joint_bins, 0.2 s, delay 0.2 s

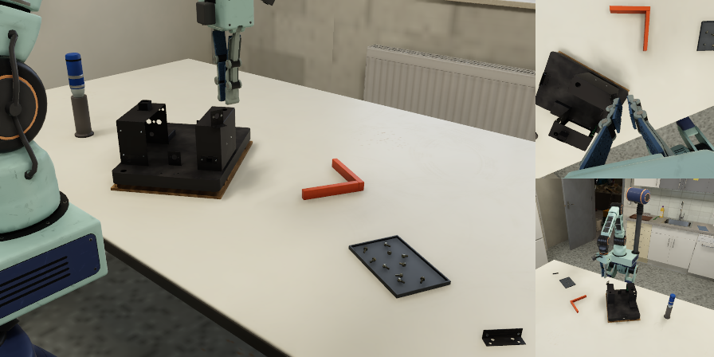R joints -10 21 2 100 0 59 24, 500 97 212, 0 0 -100, -21 -98 0, 15. Torso joints 307. Base. Camera -203 -670 514, 66 62 -42, 69 -73 0

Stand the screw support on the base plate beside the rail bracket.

124 133 129 126 127 125 134 28 128 128 128 128
